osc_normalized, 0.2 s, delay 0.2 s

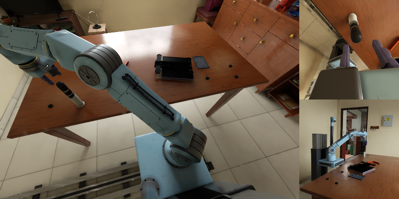R 443 518 242, 0 0 -100, 94 -35 0, 52. Base. Camera 7 168 624, 52 -13 -84, -24 -97 0

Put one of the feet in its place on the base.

[0.000, 0.000, 0.000, 0.000, 0.000, 0.000, -0.44, 0.000, 0.092, 0.000]
